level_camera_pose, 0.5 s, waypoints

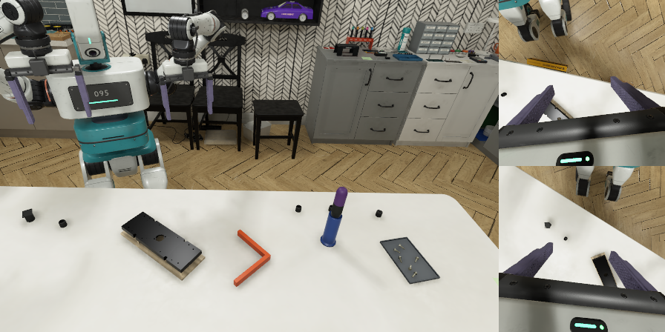R -505 376 739, 0 100 0, 93 0 38, 128. L -183 434 903, 1 100 0, 93 -1 38, 128. Base. Camera 718, 2 58 81, 100 -4 0
R374594435500600500593500538128 L454609476501600500593499538128 B500500500

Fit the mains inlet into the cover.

R356618428500600499590501543097
